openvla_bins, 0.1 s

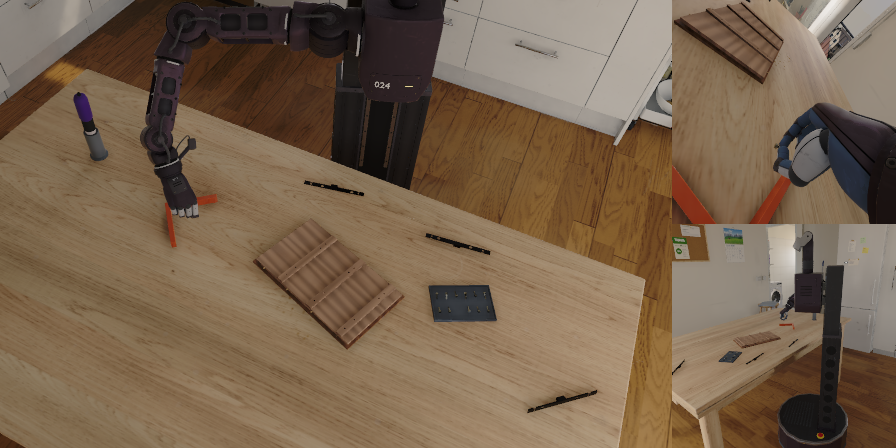R -354 -25 1445, -5 61 79, 54 68 -50, 0, tips 14 34 90, 16 44 92, 5 38 53, -8 36 47, -18 35 43. Base. Camera 1208, 6 -62 -79

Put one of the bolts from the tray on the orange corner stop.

120 137 125 127 136 138 0 128 128 128 128 128 128 128 128 128 128 128 128 128 128 128 128 128 128
